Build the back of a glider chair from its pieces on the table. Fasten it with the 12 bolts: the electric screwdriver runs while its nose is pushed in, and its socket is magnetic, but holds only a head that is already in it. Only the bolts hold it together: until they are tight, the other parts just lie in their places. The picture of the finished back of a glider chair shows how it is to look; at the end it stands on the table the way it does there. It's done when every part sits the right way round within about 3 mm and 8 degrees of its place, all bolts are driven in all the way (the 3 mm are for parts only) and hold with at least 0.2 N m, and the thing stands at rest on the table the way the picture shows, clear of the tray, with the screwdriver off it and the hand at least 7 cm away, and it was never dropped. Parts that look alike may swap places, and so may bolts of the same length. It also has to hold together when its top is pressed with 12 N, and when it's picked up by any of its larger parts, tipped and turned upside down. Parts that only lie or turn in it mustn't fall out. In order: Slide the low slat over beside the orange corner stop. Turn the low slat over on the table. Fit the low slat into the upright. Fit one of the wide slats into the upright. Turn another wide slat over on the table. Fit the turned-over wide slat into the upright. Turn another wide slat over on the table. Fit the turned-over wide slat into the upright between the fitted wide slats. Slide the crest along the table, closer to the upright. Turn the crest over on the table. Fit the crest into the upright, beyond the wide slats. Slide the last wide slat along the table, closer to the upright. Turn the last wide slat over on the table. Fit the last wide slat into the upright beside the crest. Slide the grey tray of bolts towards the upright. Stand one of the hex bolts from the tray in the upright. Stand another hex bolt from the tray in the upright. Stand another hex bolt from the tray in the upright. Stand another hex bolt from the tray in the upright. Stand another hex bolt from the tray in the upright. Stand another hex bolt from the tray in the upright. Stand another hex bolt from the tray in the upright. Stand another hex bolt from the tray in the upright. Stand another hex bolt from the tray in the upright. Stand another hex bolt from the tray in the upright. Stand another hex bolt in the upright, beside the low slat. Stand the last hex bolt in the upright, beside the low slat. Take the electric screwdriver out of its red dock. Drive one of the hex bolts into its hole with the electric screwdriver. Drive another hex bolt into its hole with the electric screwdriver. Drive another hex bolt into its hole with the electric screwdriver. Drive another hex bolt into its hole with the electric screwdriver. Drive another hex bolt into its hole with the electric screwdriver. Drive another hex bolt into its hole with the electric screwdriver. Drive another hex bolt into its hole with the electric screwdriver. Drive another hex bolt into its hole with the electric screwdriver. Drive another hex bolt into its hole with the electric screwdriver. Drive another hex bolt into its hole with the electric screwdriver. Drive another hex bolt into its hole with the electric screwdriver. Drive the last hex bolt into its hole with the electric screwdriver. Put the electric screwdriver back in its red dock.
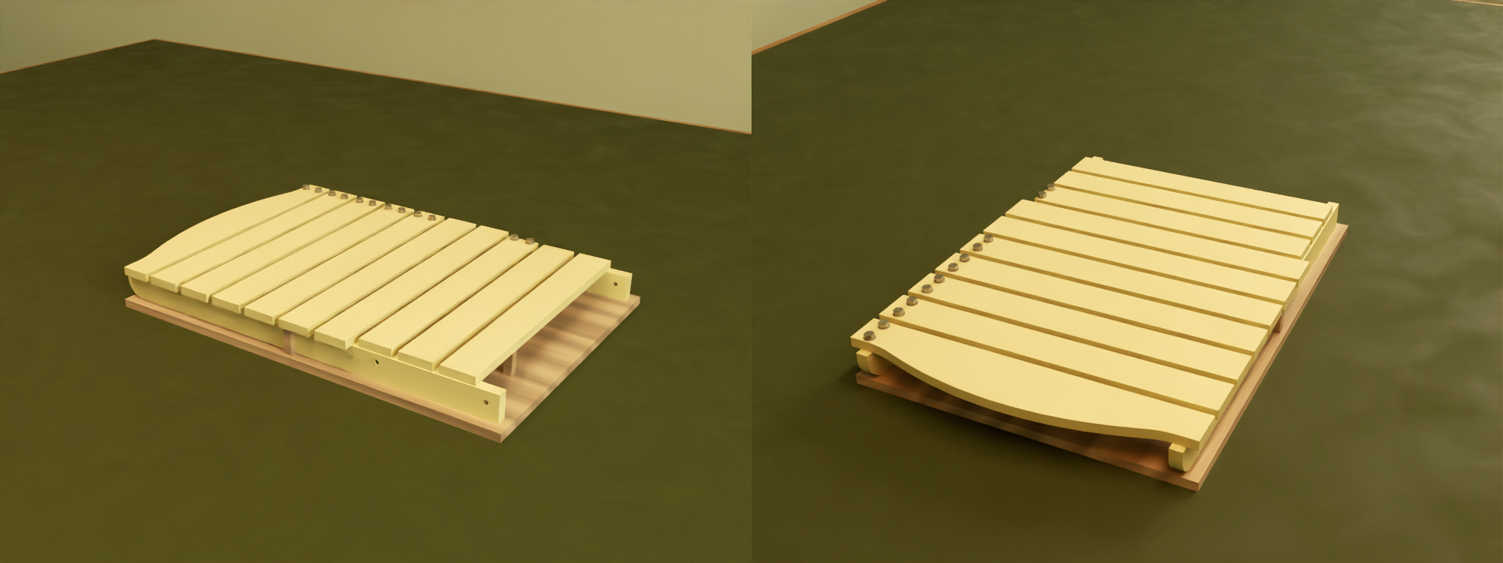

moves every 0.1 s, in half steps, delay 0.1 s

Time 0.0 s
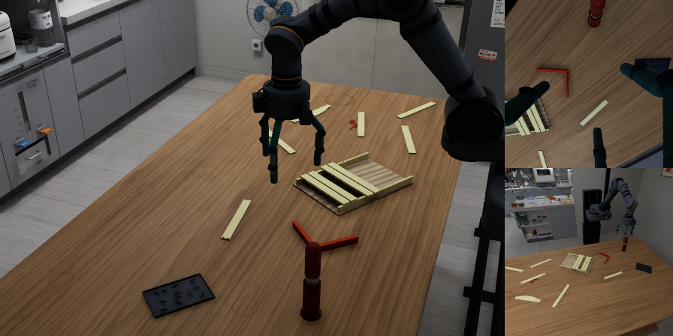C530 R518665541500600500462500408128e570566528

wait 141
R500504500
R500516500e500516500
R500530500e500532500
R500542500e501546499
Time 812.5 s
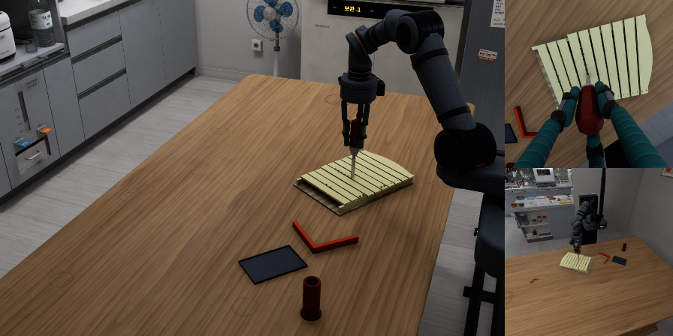C530 R573697636501600501543499590032e596602586

R497504506
R498504504
R500502503
R501504501
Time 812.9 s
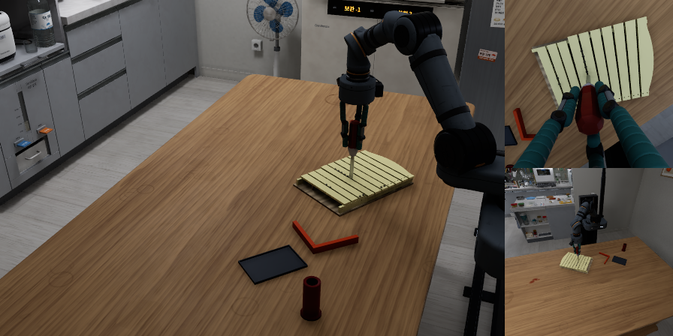C530 R572698637501600501543498590032e596603587

R501504499
R501508499
R500506500
R500508500
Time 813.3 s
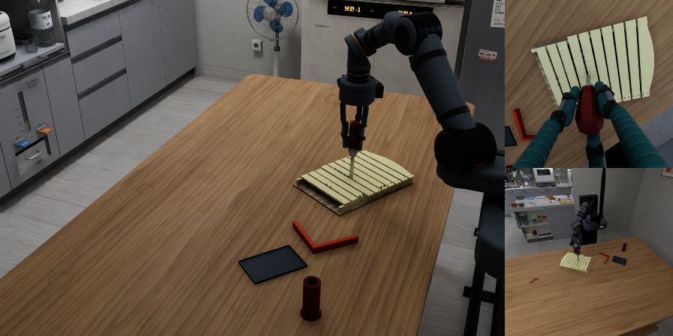C530 R572699637501600502543498590032e596603587

hold
R500506500
R500506500
hold
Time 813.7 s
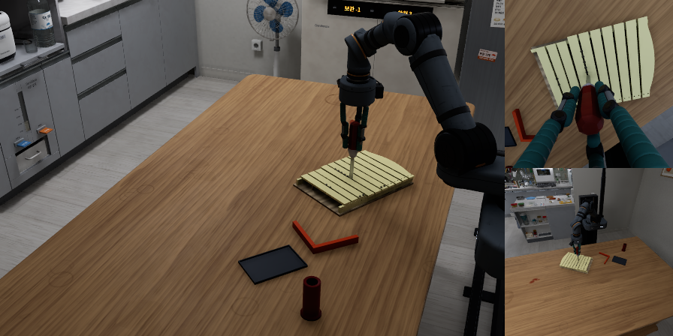C530 R572699637501600502543498590032e596603587

hold
hold
hold
hold
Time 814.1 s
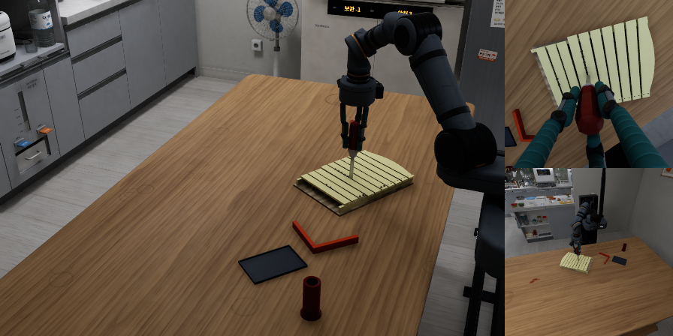C530 R572699637500600502543498590032e596603587

hold
hold
R500504500
R500500500
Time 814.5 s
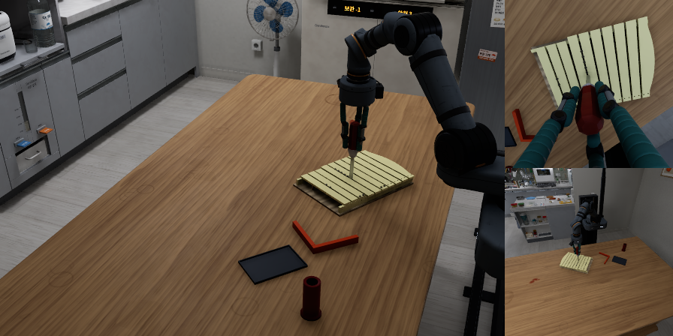C530 R572699637500600502543498590032e596603587

R501492499
R501486499
R500476500
R503470500
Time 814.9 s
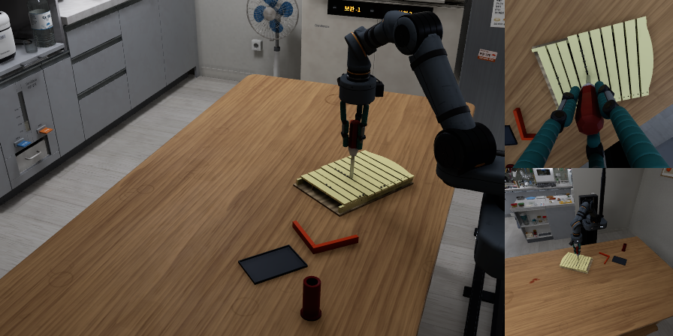C530 R572697637501600501543499590032e596603587

R514472498
R526478492
R546486487
R563494482
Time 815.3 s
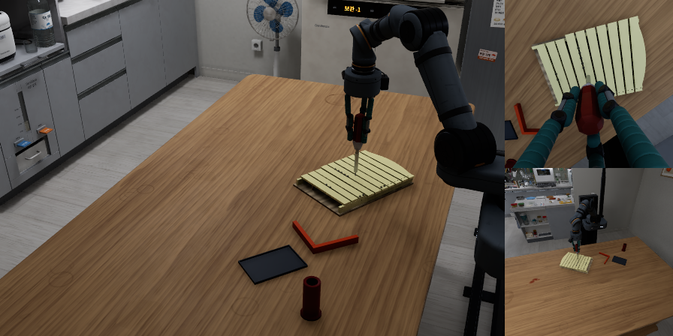C530 R576692636501600502543498590032e598600585

R577498477
R581500475
R568504479499498499500
R551506484
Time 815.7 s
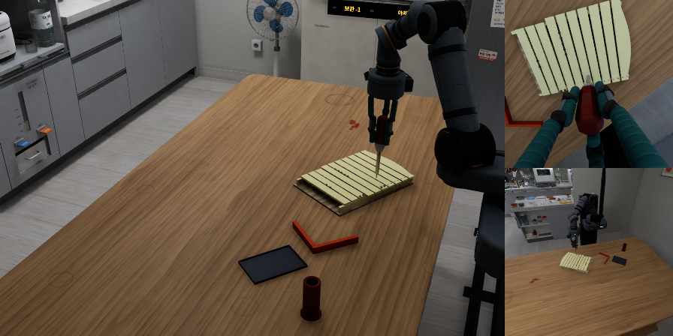C530 R592692632500600502542498591032e606594579

R531506490
R517504495
R506502497
hold
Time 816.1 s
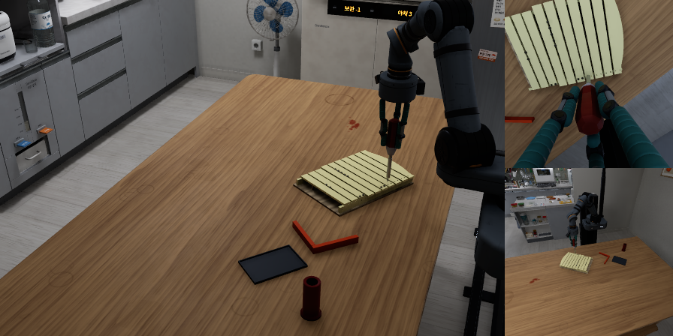C530 R598694630501600501542498591032e610593578

hold
hold
hold
hold
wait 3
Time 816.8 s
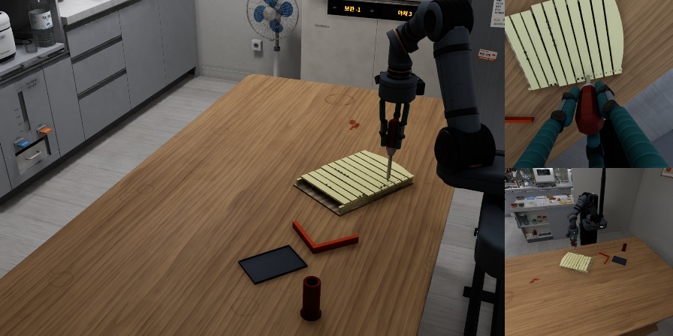C530 R598694630501600501542498591032e610593578

hold
hold
hold
hold
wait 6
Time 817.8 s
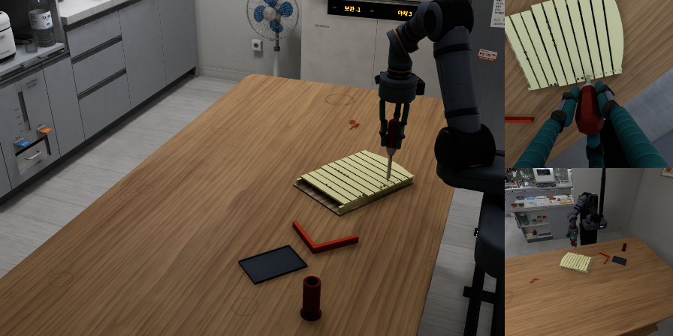C530 R598694630501600501542498591032e610593578

hold
hold
hold
R500498497
R500500494
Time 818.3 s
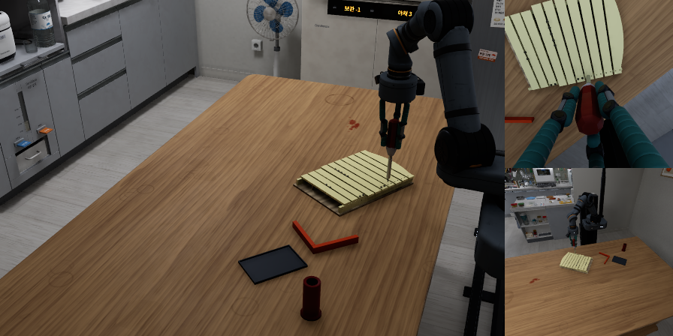C530 R598694630501600501542498591032e610593578

R502500493
R500502494
R502502496
R502504496
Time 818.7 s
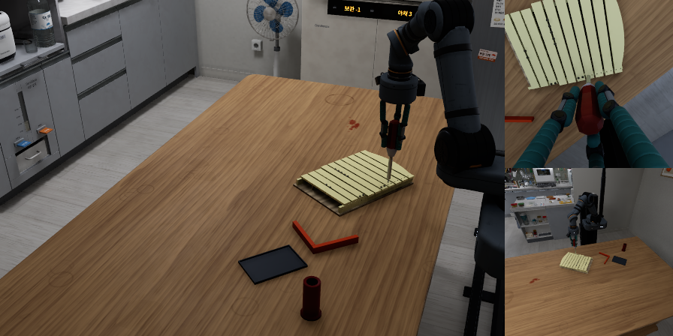C530 R598694629501600502542498591032e610592577

R500504497
R500504497
R499504499
R500498500
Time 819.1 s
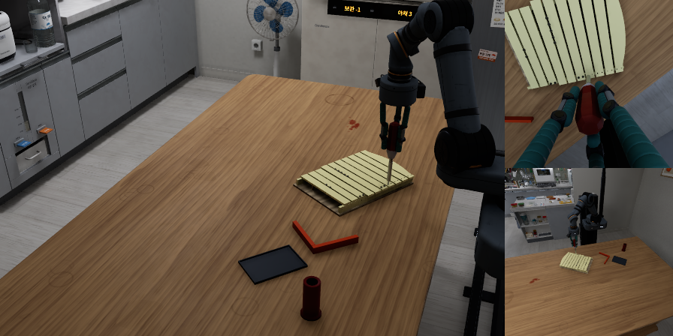C530 R598696628501600501542498591032e609593577

hold
hold
hold
hold
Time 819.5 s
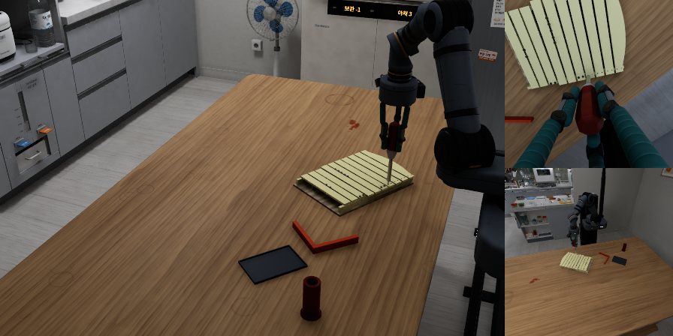C530 R598696628501600501542499591032e609593577

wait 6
R501498499
hold
hold
hold
